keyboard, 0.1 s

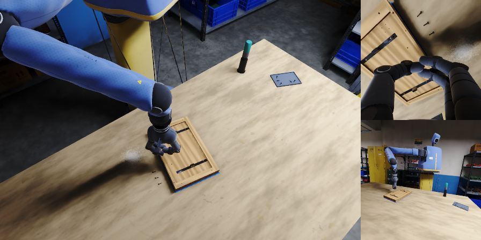R -64 885 493, 0 100 1, -97 0 22, 0, tips 0 -5 157, 15 6 160, -15 4 159. Base. Camera 954, 0 80 60, 100 -1 0

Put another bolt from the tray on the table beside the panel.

> a15 f2 s13 q1
